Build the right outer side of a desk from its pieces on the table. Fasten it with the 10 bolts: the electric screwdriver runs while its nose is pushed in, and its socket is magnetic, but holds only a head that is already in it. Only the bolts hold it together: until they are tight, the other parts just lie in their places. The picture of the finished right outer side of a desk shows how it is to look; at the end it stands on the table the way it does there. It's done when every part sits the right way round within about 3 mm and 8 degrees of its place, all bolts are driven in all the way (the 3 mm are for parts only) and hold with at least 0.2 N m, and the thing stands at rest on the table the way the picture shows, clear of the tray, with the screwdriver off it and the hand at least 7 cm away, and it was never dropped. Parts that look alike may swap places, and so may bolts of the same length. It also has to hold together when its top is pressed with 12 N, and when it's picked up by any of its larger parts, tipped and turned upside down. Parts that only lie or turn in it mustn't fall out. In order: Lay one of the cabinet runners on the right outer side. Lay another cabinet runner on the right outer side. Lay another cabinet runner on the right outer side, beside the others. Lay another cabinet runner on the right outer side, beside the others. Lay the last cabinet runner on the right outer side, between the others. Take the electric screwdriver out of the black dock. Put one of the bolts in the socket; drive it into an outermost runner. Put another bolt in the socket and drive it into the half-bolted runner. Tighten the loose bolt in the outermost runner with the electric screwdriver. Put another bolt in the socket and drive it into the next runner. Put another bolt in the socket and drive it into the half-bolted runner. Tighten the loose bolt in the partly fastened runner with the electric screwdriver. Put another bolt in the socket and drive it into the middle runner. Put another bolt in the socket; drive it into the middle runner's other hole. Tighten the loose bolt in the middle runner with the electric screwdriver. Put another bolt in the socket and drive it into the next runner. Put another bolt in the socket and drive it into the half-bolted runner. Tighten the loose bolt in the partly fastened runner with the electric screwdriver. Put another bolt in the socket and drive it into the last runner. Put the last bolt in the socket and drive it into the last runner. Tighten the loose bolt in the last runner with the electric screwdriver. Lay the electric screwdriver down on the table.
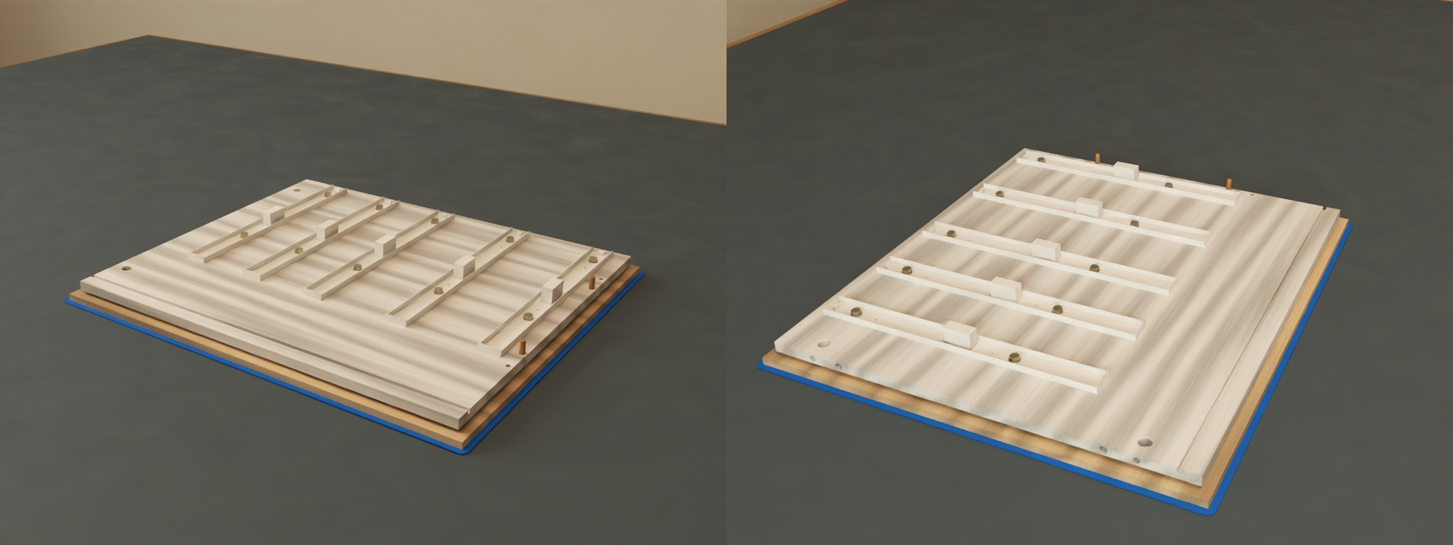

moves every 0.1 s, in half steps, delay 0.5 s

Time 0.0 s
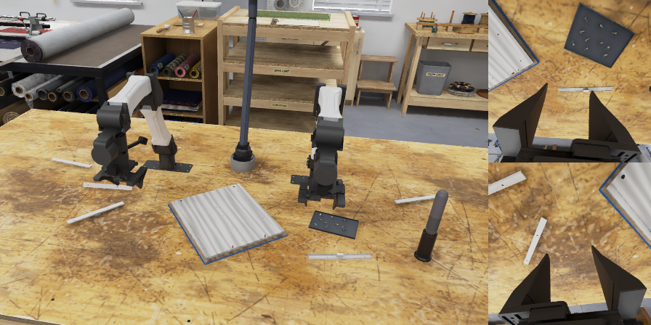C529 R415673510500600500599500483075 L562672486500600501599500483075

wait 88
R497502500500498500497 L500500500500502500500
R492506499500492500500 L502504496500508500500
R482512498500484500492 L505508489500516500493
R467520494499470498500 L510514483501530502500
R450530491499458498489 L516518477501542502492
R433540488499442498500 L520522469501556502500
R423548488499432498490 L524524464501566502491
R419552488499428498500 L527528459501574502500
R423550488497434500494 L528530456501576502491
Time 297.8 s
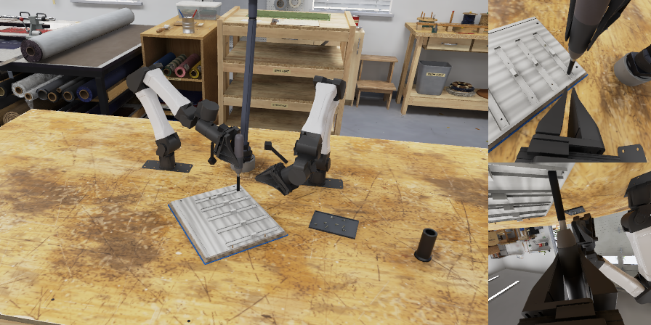C529 R505667542580529448554500584031 L517680538427562529532493595009

R510444493 L458494464502500506500
R507444493 L448494453503500508500
R507446493 L442492448503500508500
R508450490493500490500 L446494450502500506500
R501456484495504493500 L455494460502500506500
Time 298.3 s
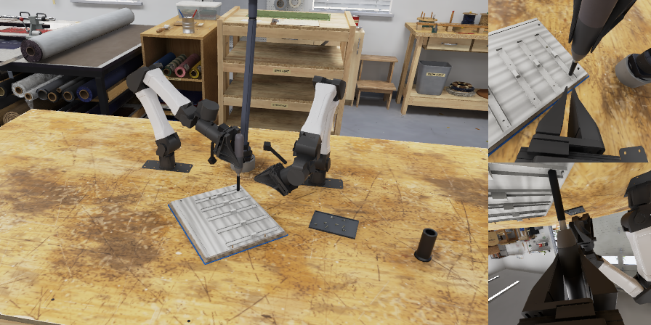C529 R505666542580529448554500584031 L515680536427562530532492595009

R490460475498510497500 L468496471
R476464463500516500500 L477498482501500504500
R461468447504522502500
R450474435506526505500
R444482427506530505500
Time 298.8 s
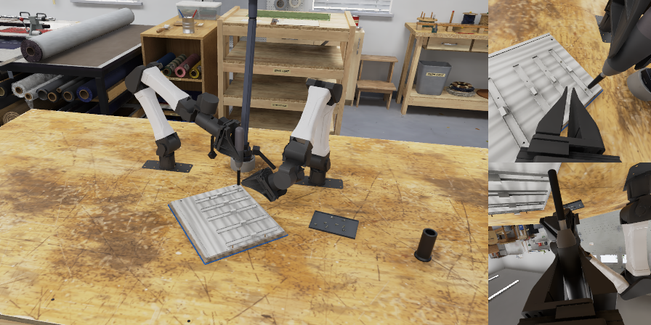C529 R505660542580529448554500584031 L504678526424557531532492594009

R447490427503530505500
R455498436501524502500
R468502451500518500500
R483502465
R497498475
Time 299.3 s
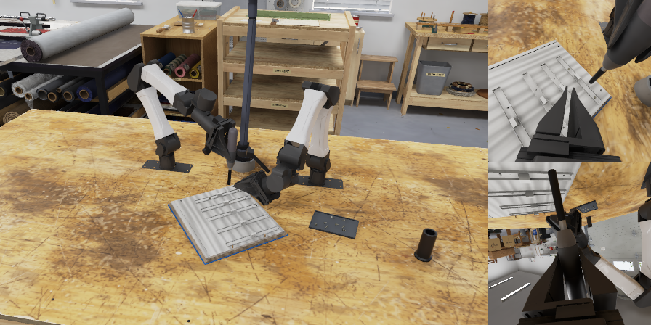C529 R496658534570539441565499576031 L499678522423555531532493594009

R505494482
R509490484
hold
hold
hold
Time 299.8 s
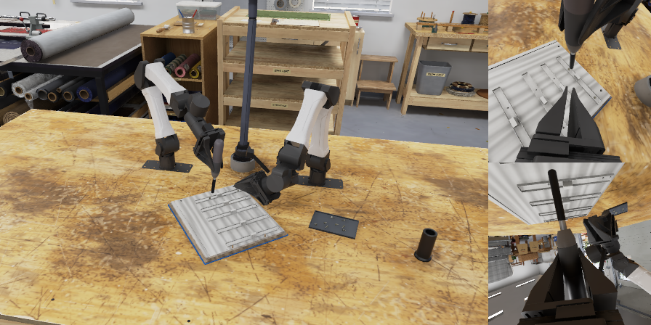C529 R485663524556549433577499564031 L499678522423555531532493594009

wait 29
R507482485
R506486484491500494500
R504490485
R506488488492500496500
R504488492
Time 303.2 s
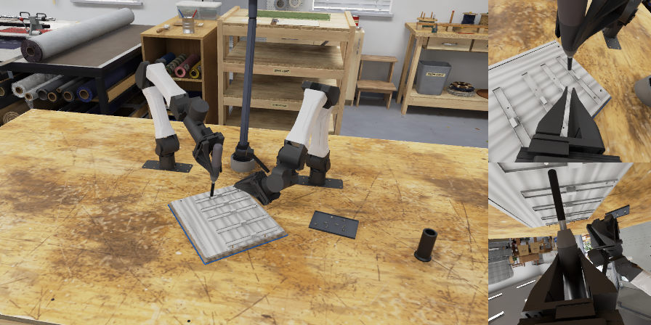C529 R484666523555549433578499563031 L499678522423555531532493594009

R504488495494500495500
R503488498495500496500
R502492499496500498500
R499494498
R498496501
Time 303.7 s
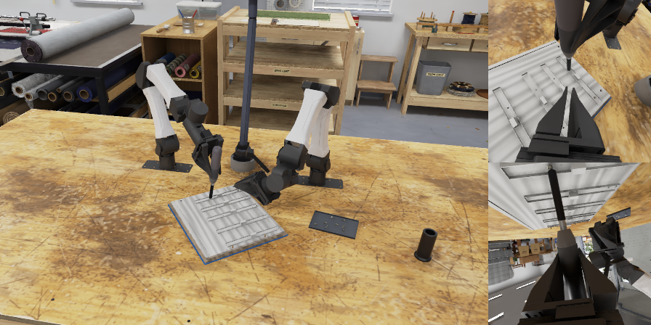C529 R483668523555550433578499563031 L499678522423555531532493594009

R494492509489500491500
R486488515479502483500
R483486521472500478500
R486484522471500479500
R490486514480500485500
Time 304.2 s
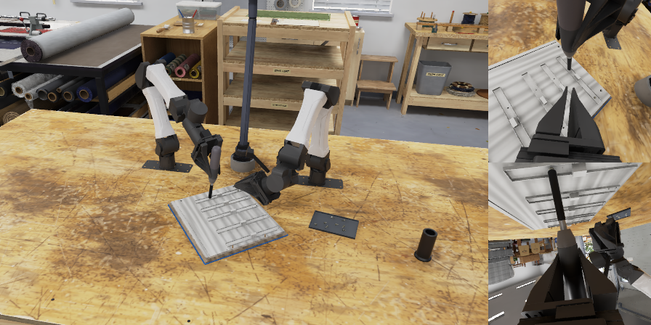C529 R483668523555550433578500563031 L499678522423555531532493594009

hold
R502490499
R503490498495500496500
hold
hold
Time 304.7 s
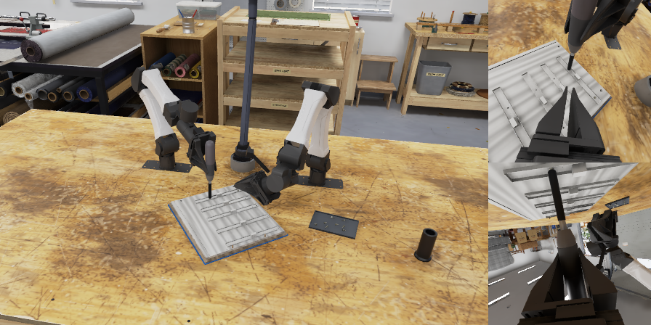C529 R479667528559532426578500563031 L499678522423555531532493594009

hold
R502490496
hold
hold
hold
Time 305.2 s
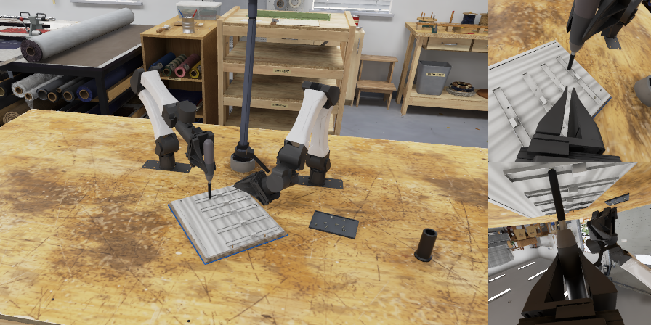C529 R479667528560530426578500563031 L499678522423555531532493594009

hold
hold
hold
hold
hold
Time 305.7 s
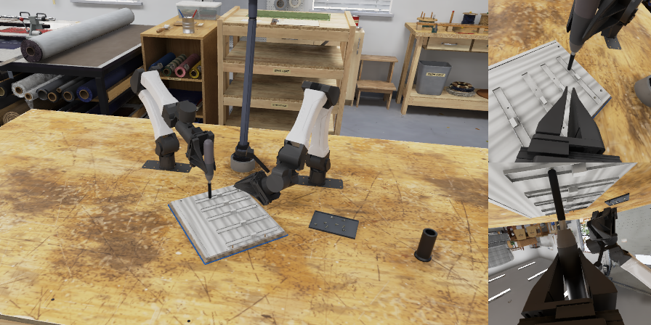C529 R479667528560530426578500563031 L499678522423555531532493594009

hold
hold
hold
hold
hold
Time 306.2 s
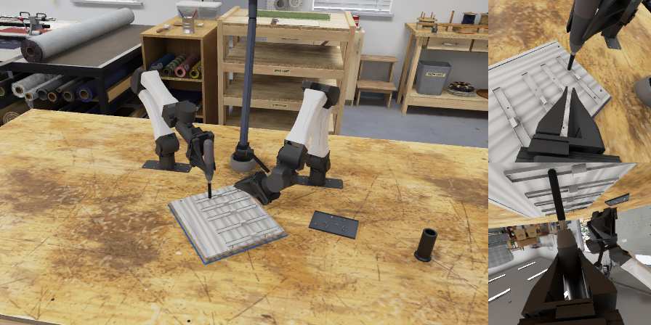C529 R479667528560530426578500563031 L499678522423555531532493594009

hold
hold
hold
hold
hold
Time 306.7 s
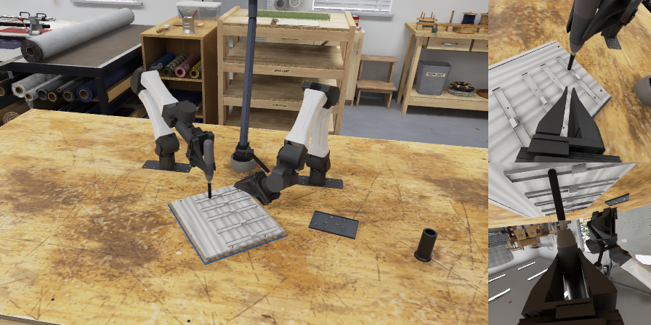C529 R479667528560530426578500563031 L499678522423555531532493594009

hold
hold
hold
hold
hold
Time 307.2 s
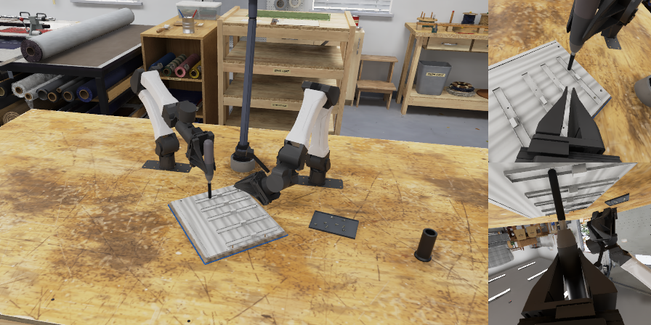C529 R479667528560530426578500563031 L499678522423555531532493594009

hold
hold
hold
hold
R500492497497500500500 L502500496502500499500
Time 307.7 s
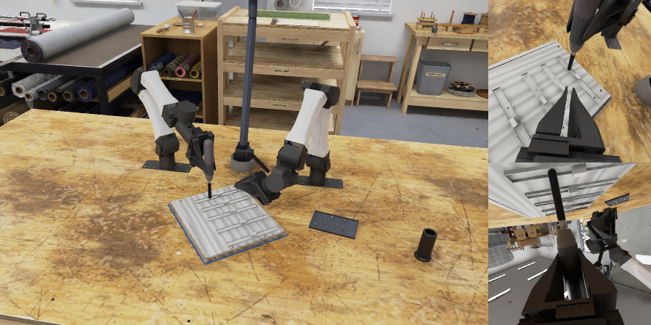C529 R479667528560530426578500563031 L499678522423555531532493594009

R500502500501500502500 L510502490499496496500
R496518505506500505500 L522504482497492492500
R488540514513500508500 L537508469495488486500
R482558523519500513500 L553514461495482479500
R477576533525500519500 L569518452496476473500
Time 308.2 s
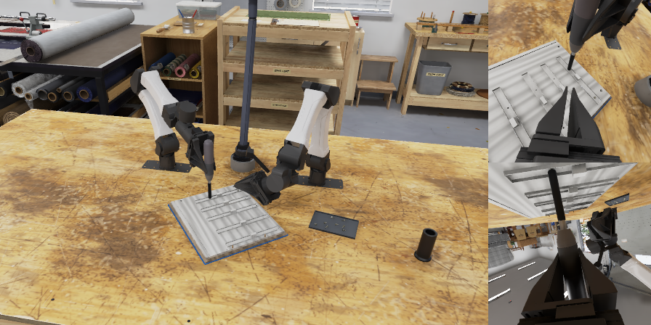C529 R479667528560530426578500563031 L499678522423555531532493594009

R475586537530500523500 L583520447497472468500
R472584537 L593520448498472465500
L599522453499470464500
R474576536 L599522460501470463500
L601522466501472463500
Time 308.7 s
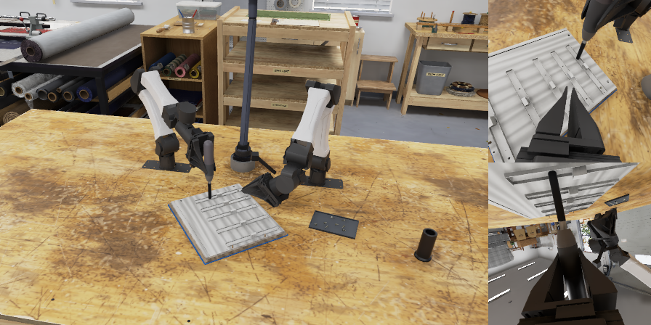C529 R479668529560530426578500563031 L507680516426564522522492597009

L603520472502472462500
L604522478505472462500
L603522487505472462500
L603524494506472464500
L600522501508474463500
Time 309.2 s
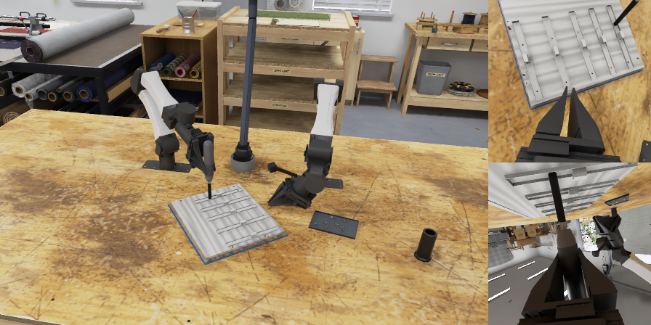C529 R479669529560531426578500563031 L528685504444583505495491599009

L597522506509474464500
L590522510510476466500
L580522513509480472500
L562518513508484477500
L547516511507488483500
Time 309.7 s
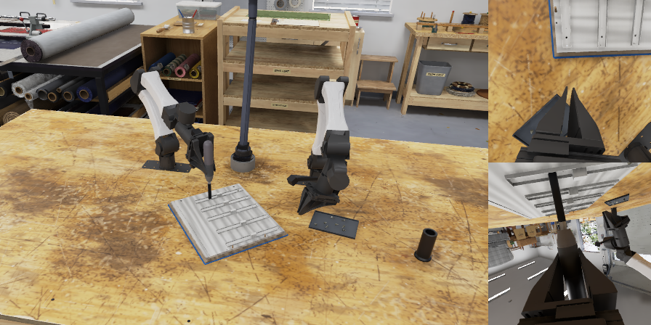C529 R479670529560531426578500563031 L552690500471596499470492595009

L529512507505492489500
R476566529527504518500 L517510503
R485540518517504510500
R493516505508502504500
R500498497501500502500
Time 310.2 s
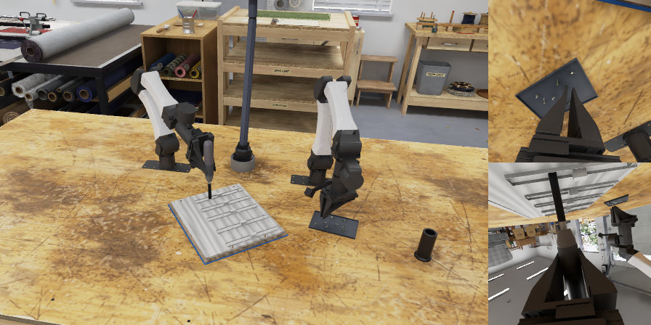C529 R479670529560531426577501564031 L571695503494600503453494588009

R505484494496500498500
hold
R504488495
hold
hold
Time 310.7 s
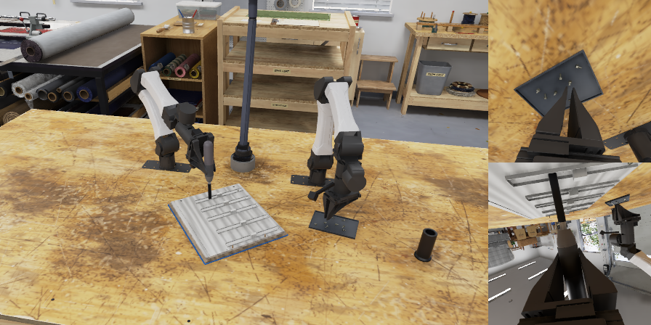C529 R479669528560530426578500563031 L573697503497600505451495587009

hold
hold
hold
hold
hold
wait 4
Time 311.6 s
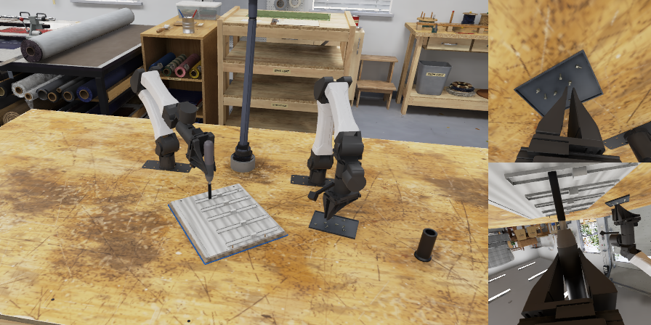C529 R479668528560530426578500563031 L574697503497600505451495587009

hold
hold
hold
hold
hold
hold
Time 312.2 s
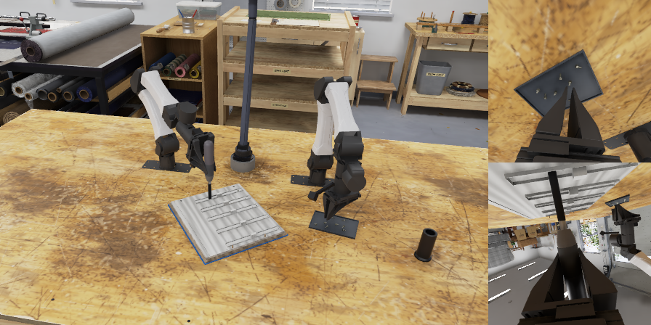C529 R479668528560530426578500563031 L574697503497600505451495587009

hold
hold
hold
hold
hold
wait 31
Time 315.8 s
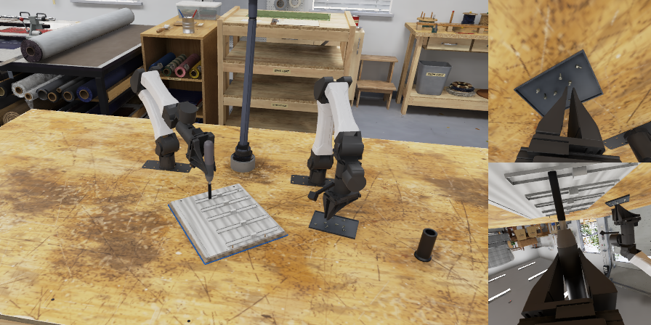C529 R479668528560530426578500563031 L574697503497600505451495587009

hold
hold
L503506500
L503510500
L504516499
L504520499
L503518500
L502512499
L502508499
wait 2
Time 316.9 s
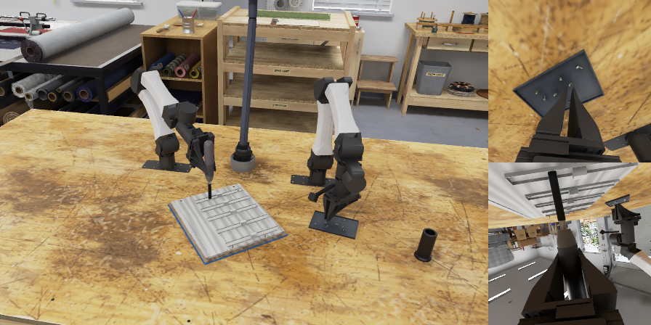C529 R479668528560530426578500563031 L574698503497600505451495587009

hold
hold
hold
hold
hold
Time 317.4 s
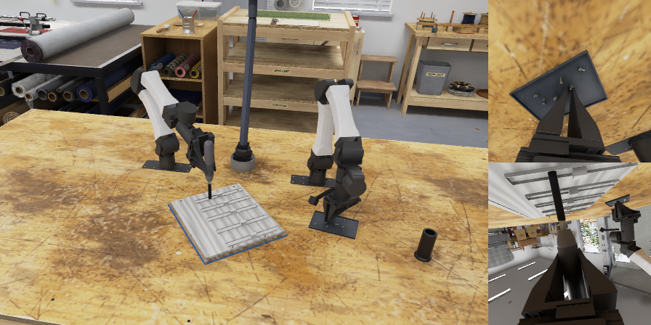C529 R479668528560530426578500563031 L574701503497600505451495587009

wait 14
L501502502500502497497
hold
hold
L503502500500500500500
hold
hold
hold
hold
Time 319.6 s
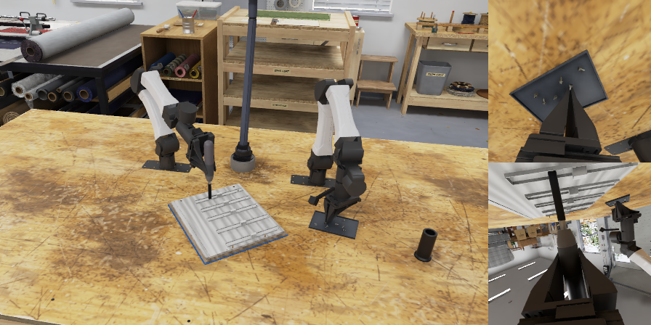C529 R479668528560530426578501563031 L574701503497600505451495587003

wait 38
R503488493
R506474491493500493500
R509458489489500491500
R509448489
R506442488
R506442491
R507446493
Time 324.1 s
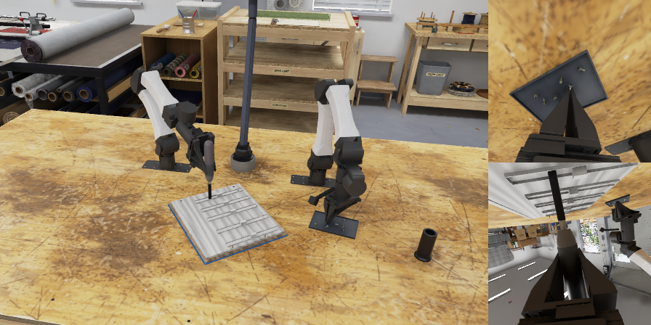C529 R479667528560530426578500563031 L574701503497600505451495587003

R507450493491502491500 L501496502
R506456488494504492500 L498490501
R507456485499510491500 L493482500500504503500
R507454483503516491500 L487478495499508506500
R506450481506524488500 L470472489498516511500
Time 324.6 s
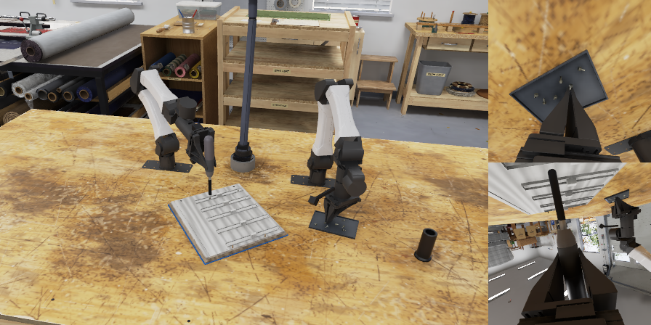C529 R479662528560529425578500563031 L574701503497600505451495587003

R507450478509532484500 L455470485497524517500
R504452475508540480500 L435472480496532525500
R505454472507544478500 L419476478493538532500
R506456474504546478500 L407478479492544537500
R506458474500548476500 L400480479491548540500
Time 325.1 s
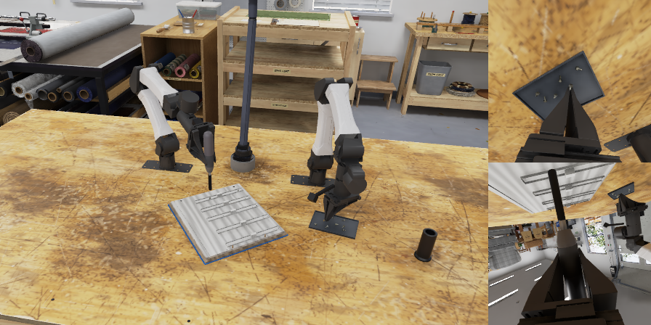C529 R479658527554534423582496557031 L572698503495600504454494589003

R506460474497550475500 L396480484491550540500
R507462475493548476500 L393480490491548540500
R506462477490548475500 L388480497490548541500
R504462478486548476500 L387478506490546541500
R501462477483546475500 L387480516491546540500
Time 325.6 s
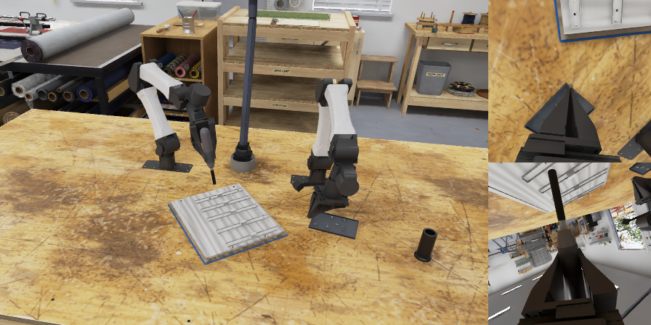C529 R479653524531540414595483526031 L555691498473596504484491598003

R501462477478544476500 L390480523493546542500
R502466479477540477500 L388482532493544542500
R505472479476536480500 L390482538493542542500
R505478482477530482500 L398480542495538538500
R507482485481522484500 L411476540496532532500
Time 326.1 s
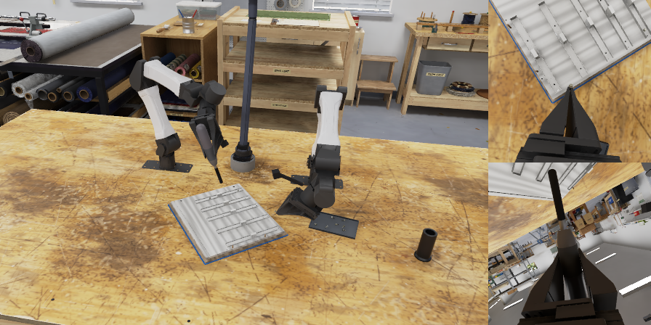C529 R479649520502536407595470490031 L530687497447583513524500597003

R506486488485516489500 L429476535497524527500
R506488488489510491500 L446478528497518519500
L467482518498510511500
L481484511501504504500
L492490506
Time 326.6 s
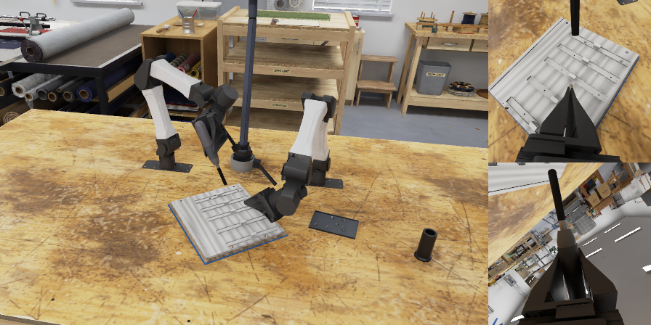C529 R479647517480525405586458471031 L505682505430564531552517583003

L497494502501500502500
hold
hold
hold
hold
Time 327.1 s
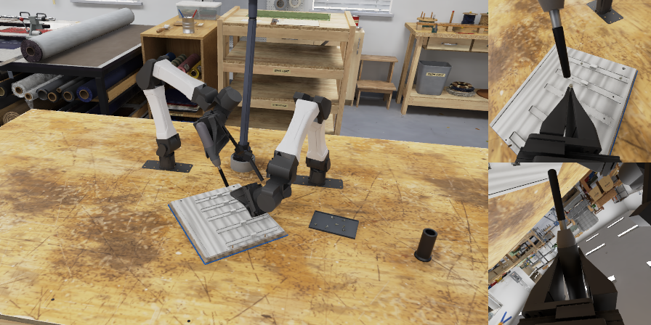C529 R480647516477524406584456469031 L496678510427557538559524577003

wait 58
L497494500500500500500
L492486503499500498500
L489482505496500498500
R501486494 L490482507
R502488496 L492486503500500500500
R502488496494502495500 L496490501501500502500
L494490499502500503500
R505490497497500495500
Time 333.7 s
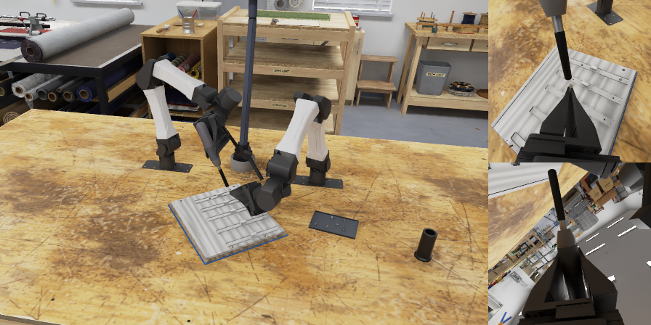C529 R480647516477524406584456469031 L495677511427557538559524577003

R506492498 L494492499
R503494498
R505494497498500494500 L496492498
R508494497497500492500 L496492498
L494492499506496501500
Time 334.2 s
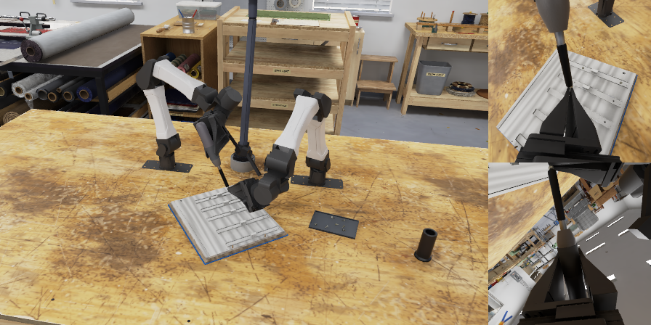C529 R480647516477523405584455469031 L494674511427558537559525577003

R506496498498498494500 L496492501515490497500
L497494502525486490500
R508494497498500494500 L498494501528486488500
R507492495 L498492501530486487500
L498490504531486488500
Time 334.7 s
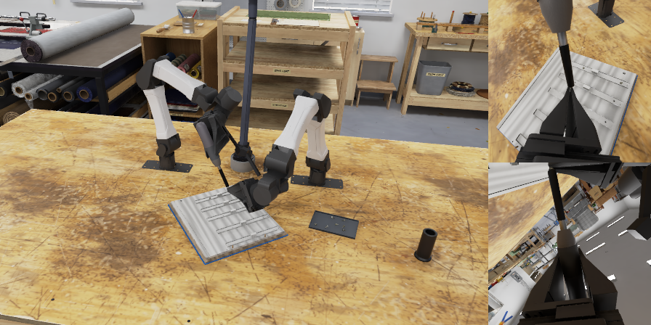C529 R480647516477523405584455469031 L493674511428558537559524577003

R508490497494492495500 L498490504526486492500
R508488497487478499500 L497490502517492496500
R509482496480466502500
R511480495476460504500
R512480496475458506500 L497492500
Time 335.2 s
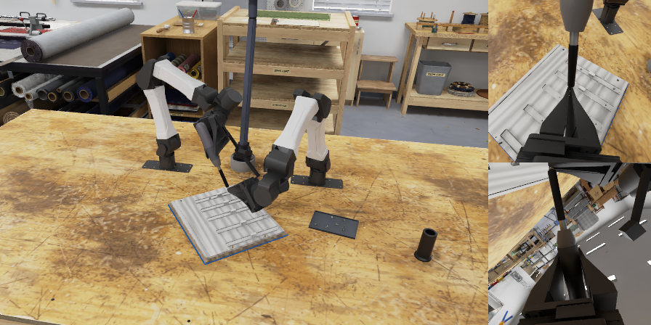C529 R480647516477523406584455468031 L494675511430559540553505585003

R512478499473458504500
R510478500473460504500
R508476501473460504500
R508476501473460504500
R507474503473460504500
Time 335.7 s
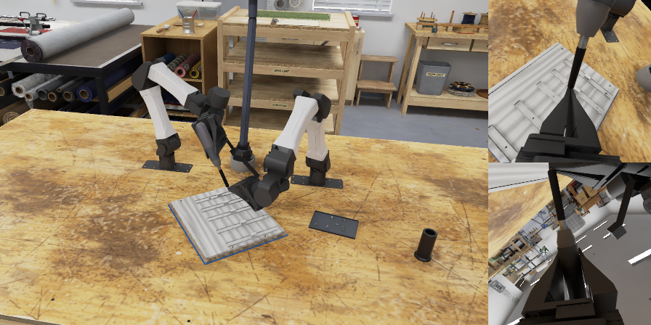C529 R480647516493515401589457487031 L494674512431559543548493587002

R505474504473462504500
R505474504473462504500
R505476504473462507500
R505478504473460507500
R503478505473460507500
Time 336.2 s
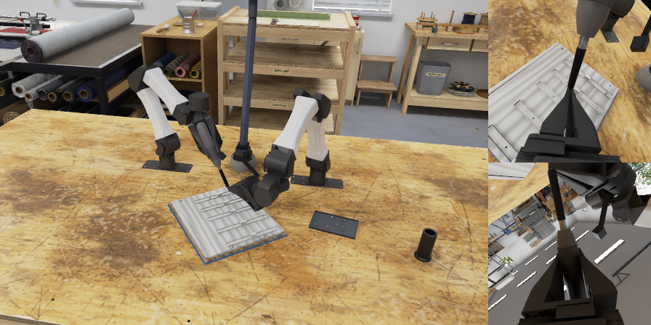C529 R482646516525499403591466524031 L494674512431559543548493587002

R503480505474462508500
R502480503481474504500
R500480500492500496500 L496490501
R499480498505522489500
R498480497511534485500
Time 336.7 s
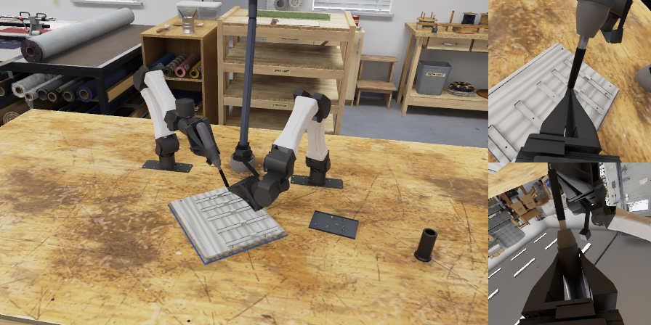C529 R483645517554489417581479555031 L494674511431559543548493587002

R498482497513538484500 L497492500502500506500
R498484497513538484500
R500480497509530484500 L497492502501500504500
R502470499498512487500 L498496501501500502500
R502460499488498489500 L500502500500500500500
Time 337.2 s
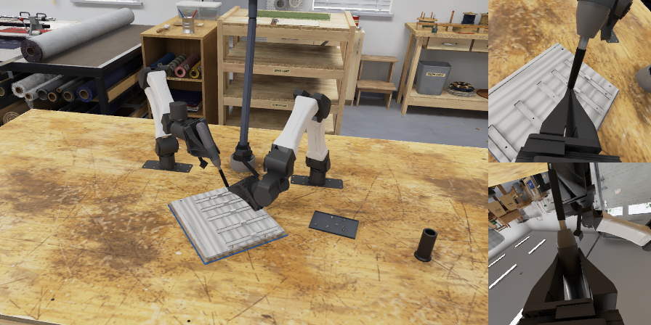C529 R483645517563486424575484565031 L494674512431559543548493587002

R502452499485496489500 L502508499498500497500
R500448497484498487500 L505510497
hold
L503510500
hold
